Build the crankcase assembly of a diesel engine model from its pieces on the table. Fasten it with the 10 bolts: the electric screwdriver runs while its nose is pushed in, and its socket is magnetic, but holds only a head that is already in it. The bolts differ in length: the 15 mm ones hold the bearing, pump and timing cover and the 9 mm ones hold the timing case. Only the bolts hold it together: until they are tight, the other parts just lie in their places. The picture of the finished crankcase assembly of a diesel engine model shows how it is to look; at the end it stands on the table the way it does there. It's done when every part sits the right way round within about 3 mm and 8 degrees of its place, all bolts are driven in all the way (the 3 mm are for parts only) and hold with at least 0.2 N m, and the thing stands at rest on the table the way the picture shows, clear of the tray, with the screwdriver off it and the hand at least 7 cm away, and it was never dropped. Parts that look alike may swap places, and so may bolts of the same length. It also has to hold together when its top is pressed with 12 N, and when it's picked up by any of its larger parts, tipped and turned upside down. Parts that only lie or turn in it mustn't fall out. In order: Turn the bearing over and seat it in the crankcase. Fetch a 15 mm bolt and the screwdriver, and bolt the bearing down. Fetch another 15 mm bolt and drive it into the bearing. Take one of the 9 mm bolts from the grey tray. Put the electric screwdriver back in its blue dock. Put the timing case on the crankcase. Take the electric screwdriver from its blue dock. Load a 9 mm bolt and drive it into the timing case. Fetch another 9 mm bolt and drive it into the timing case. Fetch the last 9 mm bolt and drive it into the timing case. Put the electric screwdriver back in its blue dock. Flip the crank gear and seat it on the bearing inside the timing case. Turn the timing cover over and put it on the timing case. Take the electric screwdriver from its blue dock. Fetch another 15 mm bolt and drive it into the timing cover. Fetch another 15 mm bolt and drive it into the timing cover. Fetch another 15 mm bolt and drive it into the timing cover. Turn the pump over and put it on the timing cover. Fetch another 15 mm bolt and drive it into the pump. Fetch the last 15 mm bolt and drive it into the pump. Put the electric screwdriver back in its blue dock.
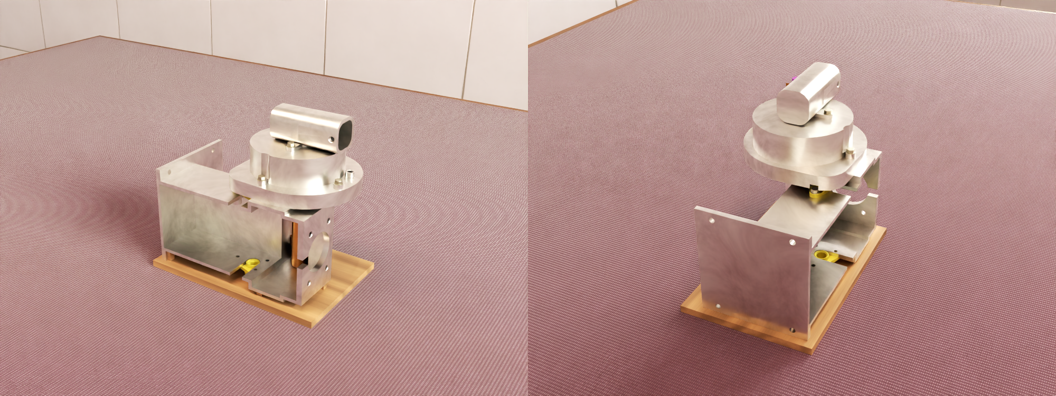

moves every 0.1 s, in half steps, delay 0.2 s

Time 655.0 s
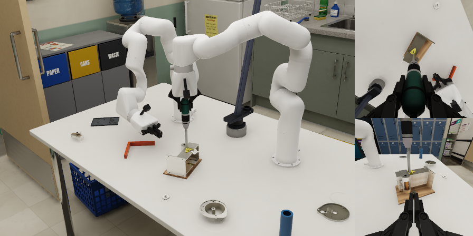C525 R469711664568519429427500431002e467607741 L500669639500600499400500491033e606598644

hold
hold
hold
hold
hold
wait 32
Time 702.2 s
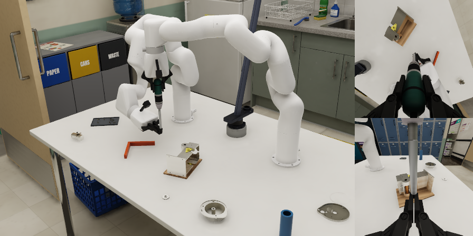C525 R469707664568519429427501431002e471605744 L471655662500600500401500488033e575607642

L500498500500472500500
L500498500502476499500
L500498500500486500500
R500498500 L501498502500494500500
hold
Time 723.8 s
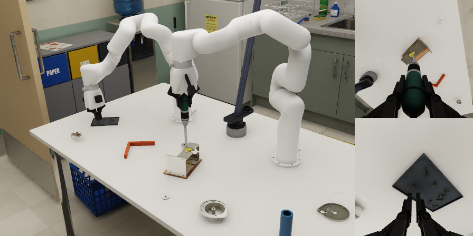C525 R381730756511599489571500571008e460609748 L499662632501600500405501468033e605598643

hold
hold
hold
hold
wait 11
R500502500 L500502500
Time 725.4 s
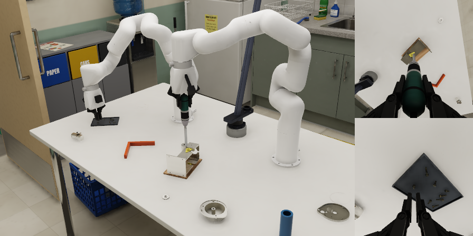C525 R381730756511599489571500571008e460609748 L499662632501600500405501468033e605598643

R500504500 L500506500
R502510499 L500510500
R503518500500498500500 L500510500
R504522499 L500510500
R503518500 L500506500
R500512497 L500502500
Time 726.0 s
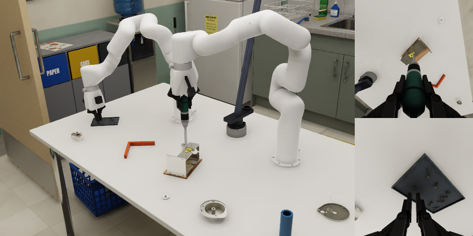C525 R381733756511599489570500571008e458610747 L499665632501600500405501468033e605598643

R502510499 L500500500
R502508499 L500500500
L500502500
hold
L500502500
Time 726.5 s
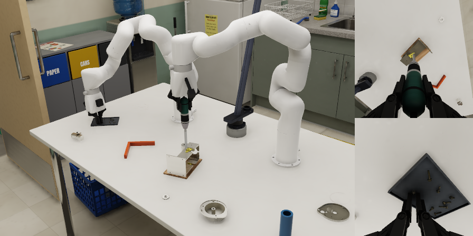C525 R381735755511599489570500571008e457610747 L499666632501600500405501468033e605598643

hold
L500502500
L500502500
hold
L500500500
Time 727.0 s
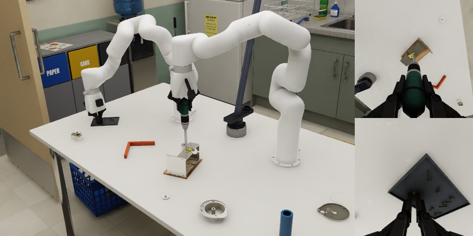C525 R381735755511599489570500571008e457610747 L499667632501600500405501468033e605598643

hold
hold
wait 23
R500504500500500500495
hold
hold
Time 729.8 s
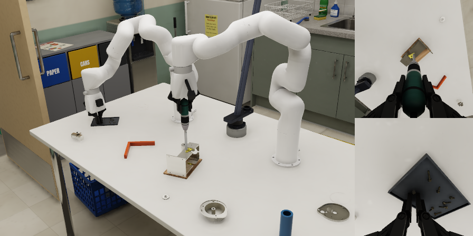C525 R381735755511599489570500571008e457610747 L499667632501600500405501468033e605598643

hold
hold
hold
hold
hold
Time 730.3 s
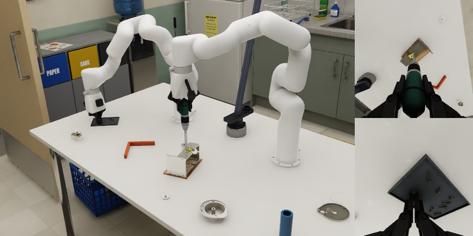C525 R381735756511599489570500571002e457611747 L499667632501600500405501468033e605598643

hold
R502502499
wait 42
L500500500
L500504500
L500508500
L500506500
L500506500
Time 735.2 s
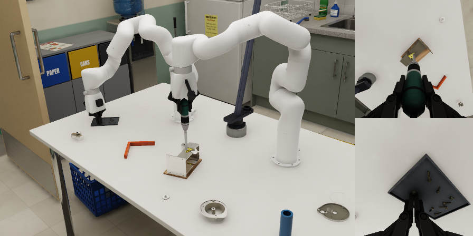C525 R381735756511599489570500571002e457610747 L499668632501600500405501468033e605598643

L500510500
L500512500
hold
L500510500
hold
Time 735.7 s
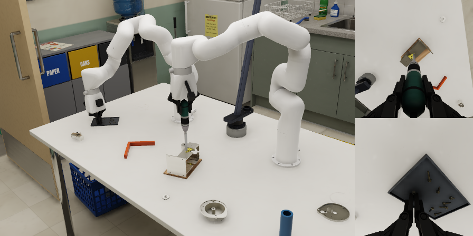C525 R381735756511599489570500571002e457610747 L499669632501600500405501468033e604598643

L501510502
L503510500
hold
hold
L500510500
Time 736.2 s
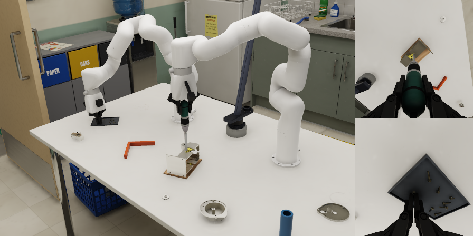C525 R381735756511599489570500571002e457610747 L499669632501600500405501468033e604598643

hold
hold
L501510502
hold
hold
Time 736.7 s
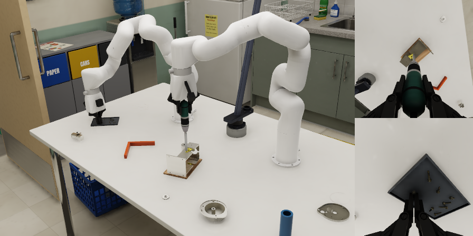C525 R381735756511599489570500571002e457610747 L499669632501600500405501468033e604598643

hold
L501510502
hold
L503512500
hold
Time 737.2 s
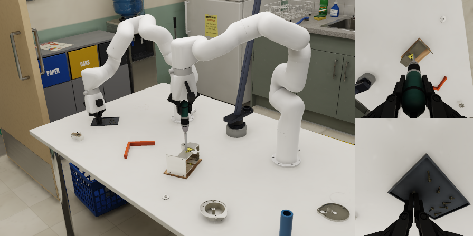C525 R381735756511599489570500571002e457610747 L499670632501600500405501468033e604598643

hold
L500510500
hold
hold
hold
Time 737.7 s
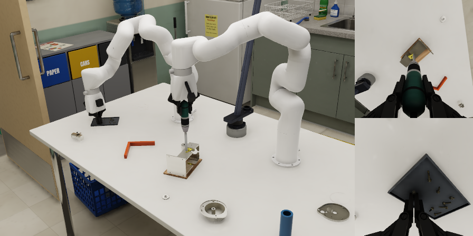C525 R381735756511599489570500571002e457610747 L499670632501600500405501468033e604598643

L503512500
hold
hold
L500510500
hold
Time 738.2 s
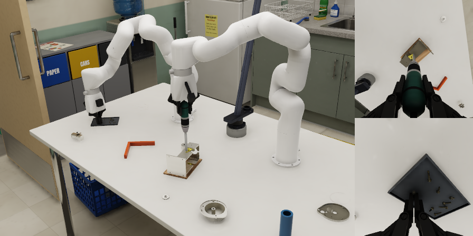C525 R381735755511599489570500571002e457610747 L499670632501600500405501468033e604598643

hold
hold
L503512500
hold
hold
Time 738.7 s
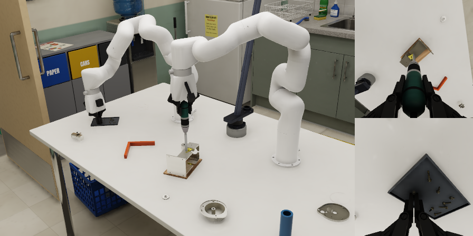C525 R381735755511599489570500571002e457610747 L499670632501600500405501468033e604598643

hold
hold
hold
hold
hold
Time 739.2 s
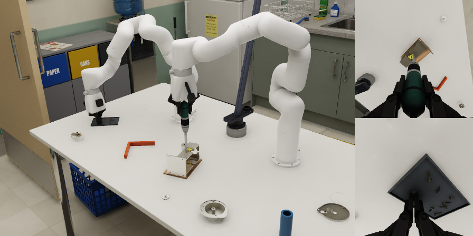C525 R381735755511599489570500571002e457610747 L499670632501600500405501468033e604598643

L500512500
hold
hold
L503510500
hold
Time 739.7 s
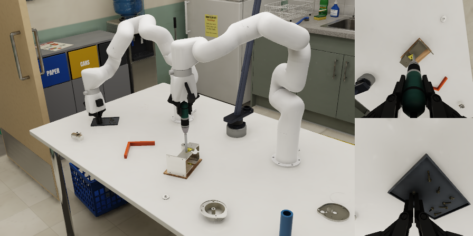C525 R381735755511599489570500571002e457610747 L499671632501600500405501468033e604598643

hold
hold
hold
hold
hold
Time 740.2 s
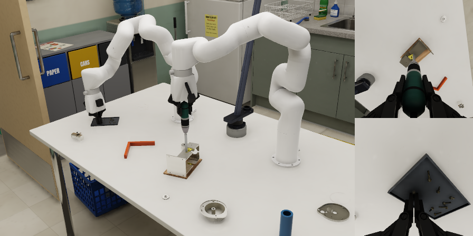C525 R381735755511599489570500571002e457610747 L499671632501600500405501468033e604598643

L500506500
L500502500498498501500
L500498500498496501500
L503498500498492501500
L502498499500490500500
L502498499500492500500
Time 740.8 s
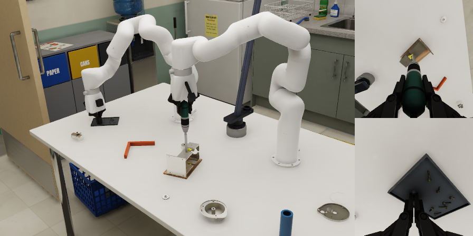C525 R381735755511599489570500571002e457610747 L499670632501600500406501465033e605598643

L500498500500496500500
hold
hold
hold
hold
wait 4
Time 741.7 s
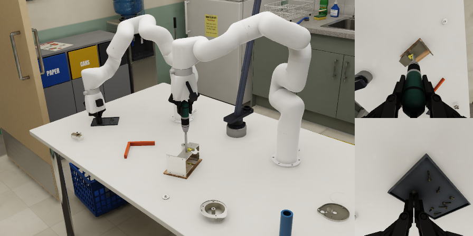C525 R381735755511599489570500571002e457610747 L499670632500600500408500462033e605598643

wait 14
L499498498
hold
hold
L500496500
L500494500
L500492500
L500490500
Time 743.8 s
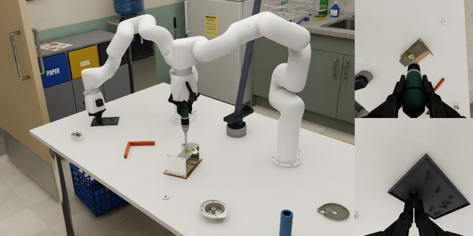C525 R381735755511599489570500571002e457610747 L499670632500600500408500462033e605598643

L499490498
L500494500
hold
L500498500
hold
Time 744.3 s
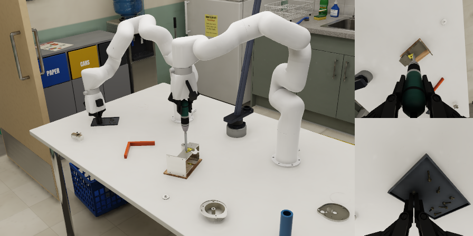C525 R381735755511599489570500571002e457610747 L499669632500600500408500462033e605598643

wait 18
L500496500
L500492500
L500480500
L498468501
L498466501
L500478500
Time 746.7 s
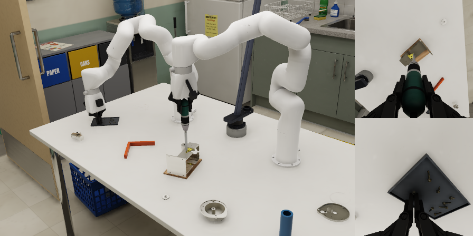C525 R381735755511599489570500571002e457610747 L499666632500600500408500462033e605598643

L500490500
hold
L500498500
hold
hold
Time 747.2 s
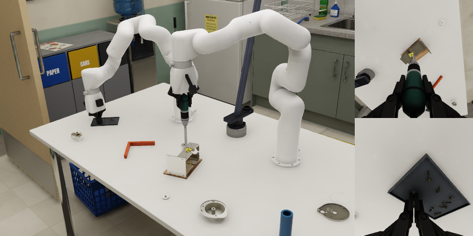C525 R381735755511599489570500571002e457610747 L499662632500600500408500462033e605598643

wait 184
L500498497500498500500
L503498495
L509496487500494500500
L524496466500486500500
L538496443500478500500
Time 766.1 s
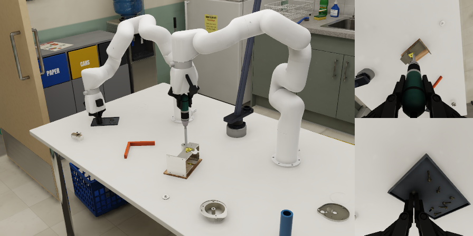C525 R381735755511599489570500571002e457610747 L500662630500600500409500459033e606598643

L552496423500470500500
L557492416500466500500
L563492408500464500500e537502503
L565494410500466500500
L566494411499466498500
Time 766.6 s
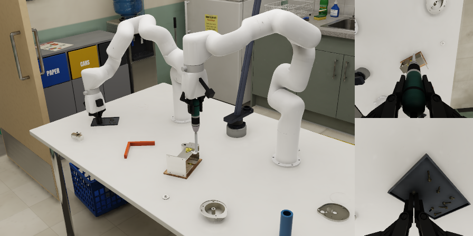C525 R381735755511599489570500571002e457610747 L515661609500600500424500435033e614598645

L566494408499464498500
L563496408500464500500
L564494405500464500500
L563494408500464500500
L562494410500464500500
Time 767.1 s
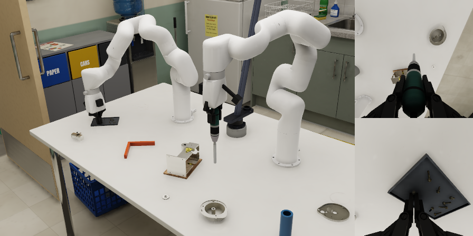C525 R381735755511599489570500571002e457610747 L531660585500600500449500414033e618599646

L563494408500464500500
L562492407499464498500
L562494410499466498500
L563494411500466500500
L563492408500464500500
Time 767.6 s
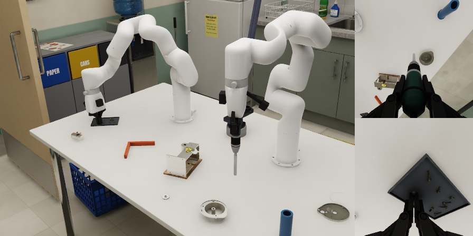C525 R381735755511599489570500571002e457610747 L546659563501600500476500403033e615599644

L559492409500464500500
L561494408499464498500
L566496406498464501500
L562496410498466501500
L562496410500464500500
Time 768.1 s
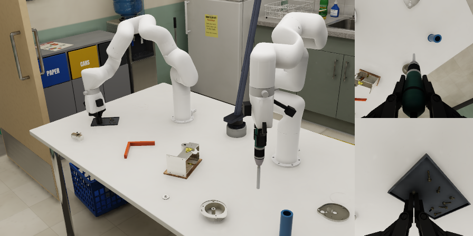C525 R381735755511599489570500571002e457610747 L564658536500600500512500401033e608599635

L560496414500466500500
L552498426499470498500
L541504441499476498500
L522508465500486500500
L510506484
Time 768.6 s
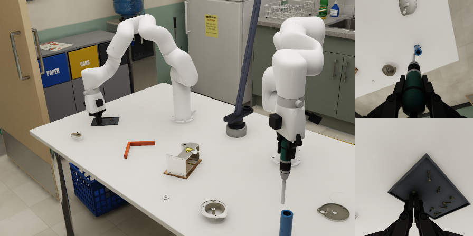C525 R381735755511599489570500571002e457610747 L577659517500600501537501407033e600602621

L503502495
hold
hold
hold
hold
hold
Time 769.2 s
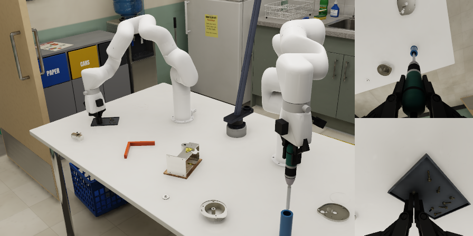C525 R381735755511599489570500571002e457610747 L578660516500600501539500408033e600602620

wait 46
L500500500
L500504500
L500512500
L499522498
L499530498
L498540501
L500548500
